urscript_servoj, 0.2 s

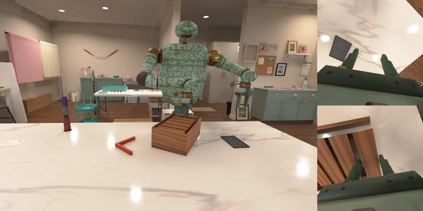R joints 61 21 -87 105 92 -108 -124, 363 -43 118, 1 0 -100, -88 47 0, 48. L joints 34 62 -39 118 105 -118 -77, 379 330 187, -1 -1 -100, -34 94 -1, 64. Torso joints 390. Base. Camera 1358 -336 417, -97 11 -23, 10 99 2
servoj([1.0711, 0.3682, -1.5152, 1.8303, 1.6047, -1.8838, -2.1697]) # right
rq_move(144) # right
servoj([0.5992, 1.0741, -0.6865, 2.0551, 1.8395, -2.0588, -1.3508]) # left
rq_move(107) # left
set_torso([0.390])
set_base([0.000, 0.000, 0.0000])

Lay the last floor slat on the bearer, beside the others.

servoj([1.0884, 0.3514, -1.5546, 1.8651, 1.5654, -1.9273, -2.0847]) # right
set_base([0.000, 0.000, 0.0006])
